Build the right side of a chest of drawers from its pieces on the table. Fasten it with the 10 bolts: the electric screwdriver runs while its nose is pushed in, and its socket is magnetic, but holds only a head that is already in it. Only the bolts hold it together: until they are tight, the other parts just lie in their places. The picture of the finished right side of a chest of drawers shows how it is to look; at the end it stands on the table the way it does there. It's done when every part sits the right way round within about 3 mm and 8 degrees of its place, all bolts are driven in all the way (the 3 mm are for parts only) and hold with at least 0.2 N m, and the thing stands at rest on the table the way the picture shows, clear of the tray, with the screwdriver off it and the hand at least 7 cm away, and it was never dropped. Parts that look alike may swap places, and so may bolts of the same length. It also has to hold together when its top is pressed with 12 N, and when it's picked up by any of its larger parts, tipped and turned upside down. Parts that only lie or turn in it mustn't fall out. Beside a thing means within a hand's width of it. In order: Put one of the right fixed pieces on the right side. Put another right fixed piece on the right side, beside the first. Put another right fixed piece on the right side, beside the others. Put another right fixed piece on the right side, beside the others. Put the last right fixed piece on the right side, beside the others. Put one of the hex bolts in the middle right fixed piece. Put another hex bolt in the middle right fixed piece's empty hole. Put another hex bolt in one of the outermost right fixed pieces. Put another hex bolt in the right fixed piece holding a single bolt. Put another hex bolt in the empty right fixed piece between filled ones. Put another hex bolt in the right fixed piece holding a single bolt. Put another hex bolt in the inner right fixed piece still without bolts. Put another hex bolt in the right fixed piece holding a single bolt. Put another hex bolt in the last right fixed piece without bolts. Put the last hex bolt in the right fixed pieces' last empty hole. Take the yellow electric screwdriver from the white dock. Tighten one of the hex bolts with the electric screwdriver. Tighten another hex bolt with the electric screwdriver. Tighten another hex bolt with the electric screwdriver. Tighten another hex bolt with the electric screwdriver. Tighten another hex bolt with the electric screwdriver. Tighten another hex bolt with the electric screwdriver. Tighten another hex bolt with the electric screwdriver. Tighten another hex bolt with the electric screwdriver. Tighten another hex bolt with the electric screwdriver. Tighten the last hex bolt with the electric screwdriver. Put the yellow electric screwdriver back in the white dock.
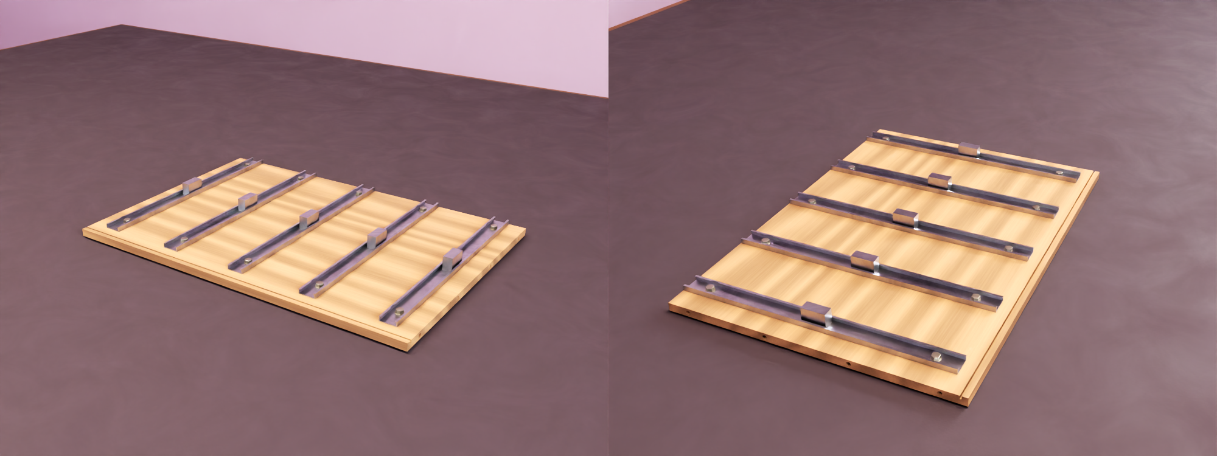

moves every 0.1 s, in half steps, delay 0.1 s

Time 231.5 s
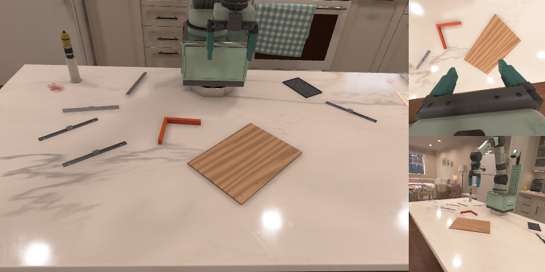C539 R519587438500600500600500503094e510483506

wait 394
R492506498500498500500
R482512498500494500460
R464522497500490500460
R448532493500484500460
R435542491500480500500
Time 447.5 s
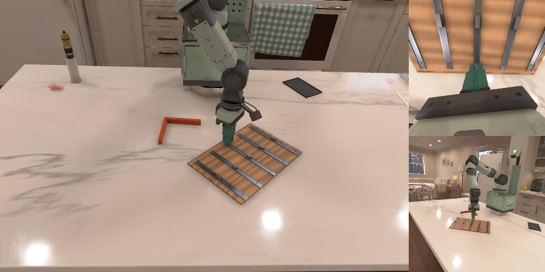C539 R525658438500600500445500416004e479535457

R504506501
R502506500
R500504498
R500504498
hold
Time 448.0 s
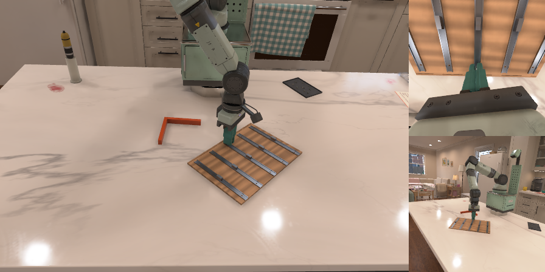C539 R526659438500600500445500416004e479536456

R500502500
R500504498
hold
R502502500
hold
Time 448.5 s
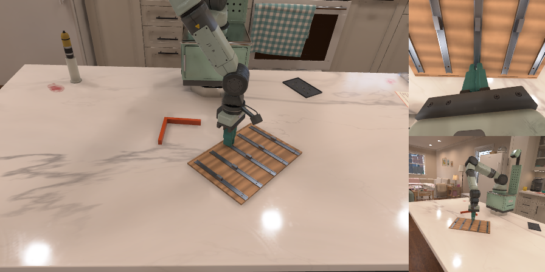C539 R526660438500600500445500416004e479537456

R500500500
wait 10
R500502500
hold
R498502500
hold
hold
hold
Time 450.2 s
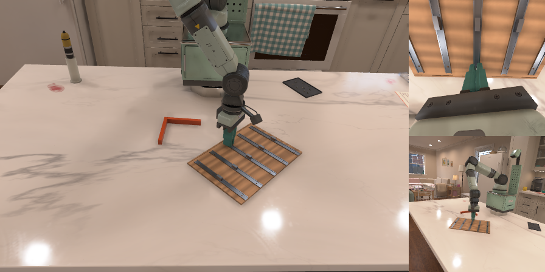C539 R526661438500600500445500416004e479537456

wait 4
R500502500500504500500
R500502502500510500500
R500504502500528500500
R500504502502558500500
R500504502502582500500
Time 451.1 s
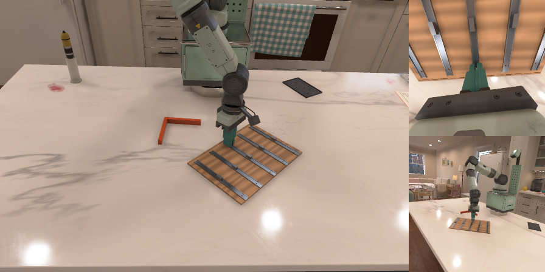C539 R526661438501600499433500426004e480536456

R500502502500598500500e513494499
R500502502500604500500
R500502502502608500500
R500502502502606500500
R500504502500604500500
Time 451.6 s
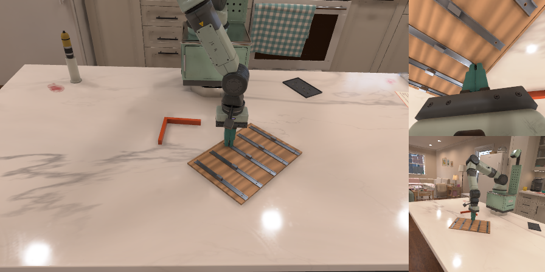C539 R526661438501600500401501511004e484534456

R500502502500604500500e521492498
R500502502502606500500
R500502500502604500500
R498502500502604500500
R498502500500606500500
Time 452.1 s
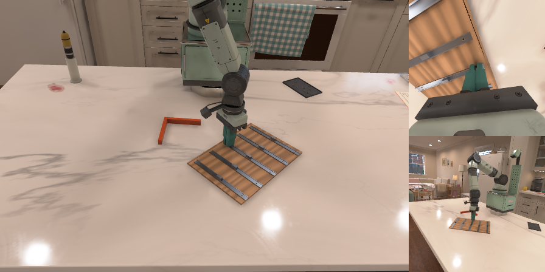C539 R526661438501600500454501589004e490530456

R498502500500608500500
R498502500502606502500
R498502500502608502500e538490502
R500502500500604502500
R500504502500604500500
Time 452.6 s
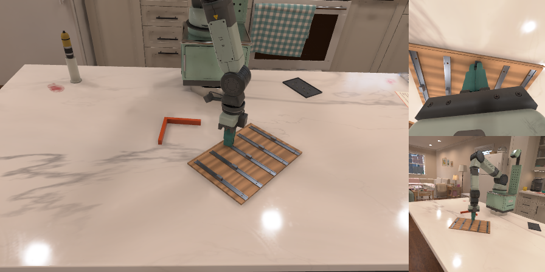C539 R526661438500600500550500586004e500527456

R500504502500606500500
R500504502500608500500
R500504500502608500500
R500504500502606500500
R500504500500604500500
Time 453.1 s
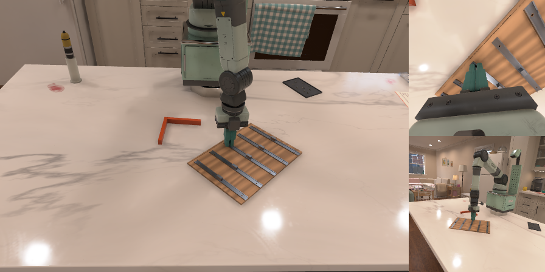C539 R526661438501600500600499505004e511524458

R500504500500606500500
R500504500500606500500
R500504500500606502500
R500504500500606502500
R500504500500606500500
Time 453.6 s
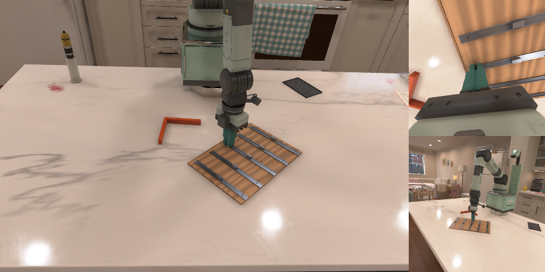C539 R526661438500600500559500419004e518523459

R498504500500588500500
R498504500500544500500
hold
hold
hold
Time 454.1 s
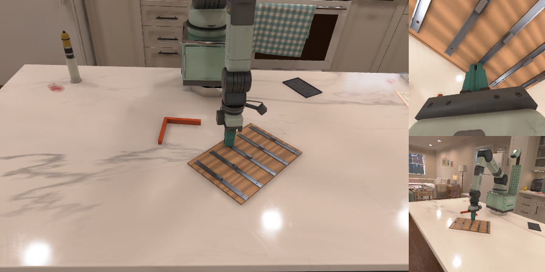C539 R526661438500600500512500401004e522523460

hold
R498504500500506500500
R498504500500536500500e500504498
R498504500500566500500
R498504500500580502500
R500504500500582502500
R500504500500582500500
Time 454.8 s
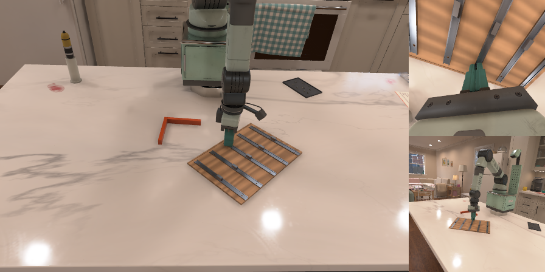C539 R526661438500600500471500404004e523523460

R500504500500582500500
R498504500500582502500
R498504500500574502500
R498504500500544500500
R498504500500514500500
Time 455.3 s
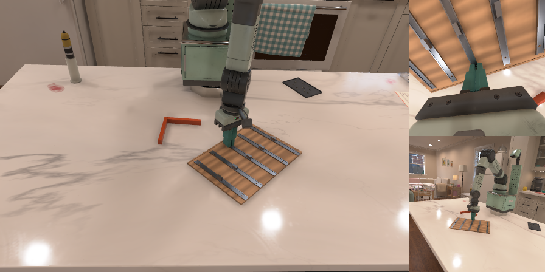C539 R526661438500600500413500450004e529524461

hold
hold
hold
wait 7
R498502500e493502496
hold
